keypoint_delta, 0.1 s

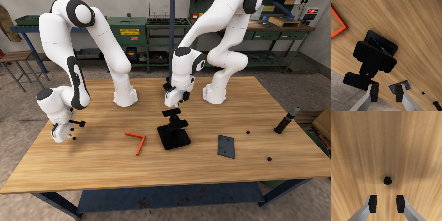R -549 705 547, 0 100 0, 6 0 -100, 32. L 80 531 623, 2 100 -1, 66 -1 75, 28. Camera 770, 1 69 72, 100 -1 0

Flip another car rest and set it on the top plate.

R500502500
